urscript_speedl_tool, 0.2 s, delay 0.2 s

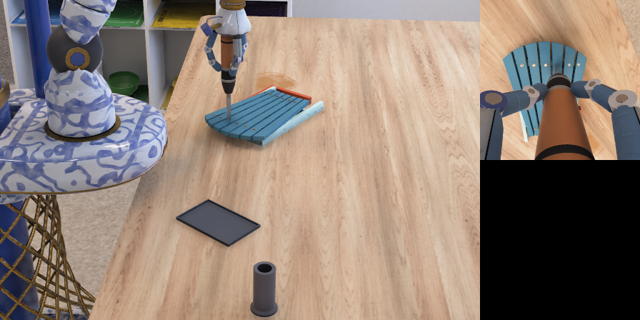R -26 726 1785, -5 100 0, -36 -2 93, 29, tips 0 -24 146, 22 10 146, -15 12 144. Base. Camera 903, 0 48 88, 100 0 0

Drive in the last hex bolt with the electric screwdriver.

speedl(in_tool([0.000, 0.000, 0.000, 0.00, 0.00, 0.00]), a=5)
rq_move(231)
set_thumb([0.000, 0.000, 0.000])
set_index([0.000, 0.000, 0.000])
set_middle([0.000, 0.000, 0.000])
set_base([0.000, 0.000, 0.00])
